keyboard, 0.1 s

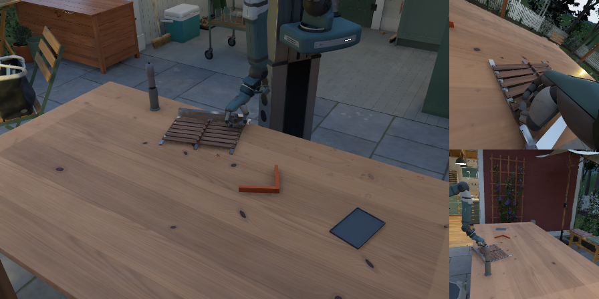R 39 859 1449, 7 97 -23, -93 -2 -36, 1, tips 17 35 106, 19 59 108, 6 44 74. Base. Camera 880, -1 55 83, 100 1 0

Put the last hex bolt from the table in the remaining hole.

> a1 f3 w1 i1 q1 x1
